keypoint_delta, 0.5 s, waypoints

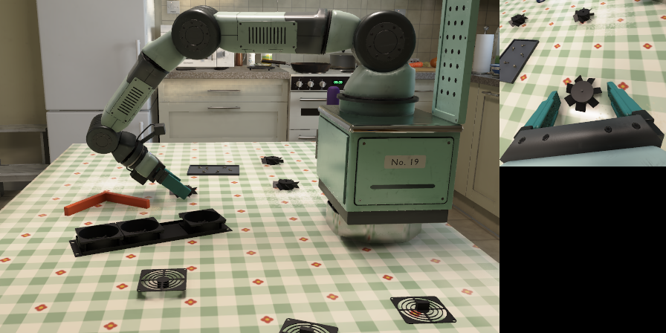R -171 378 1238, 71 65 28, 37 0 -93, 88. Camera 400, 0 25 97, 100 -1 0

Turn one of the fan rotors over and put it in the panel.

R500499501504501490496502506
